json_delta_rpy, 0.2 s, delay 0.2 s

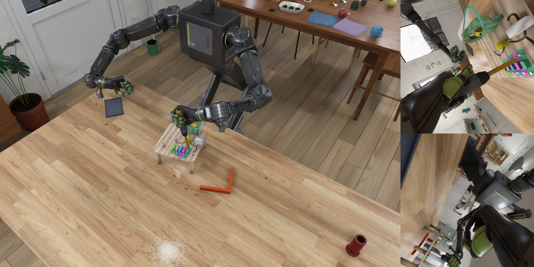R 474 -163 902, 16 98 -12, -99 16 -1, 0, tips 17 39 106, 19 51 108, 6 43 70, -10 41 62, -22 40 56. L 620 245 1009, 82 -42 -40, 51 85 15, 0, tips 65 -96 79, 21 -30 72, 5 -27 61, -11 -27 54, -27 -32 60. Base. Camera 1253 895 1890, -55 -43 -71, -60 80 -2

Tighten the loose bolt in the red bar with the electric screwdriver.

{"left": {"position": {"x": -1.1, "y": 2.8, "z": -1.7}, "rotation": {"roll": -1.2, "pitch": -0.6, "yaw": -0.4}}}
